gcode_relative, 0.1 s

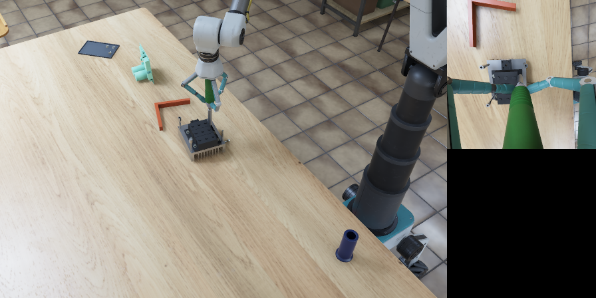R 495 -401 131, -3 -1 -100, -74 67 2, 21, tips 0 -18 165, 14 8 165, -14 8 165. Base. Camera 1101 589 1141, -39 -58 -72, -84 54 1

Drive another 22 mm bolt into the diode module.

G91 G1 X-0.2 Y0.5 Z-1.1 A0.0 B0.0 C0.0 S6.1
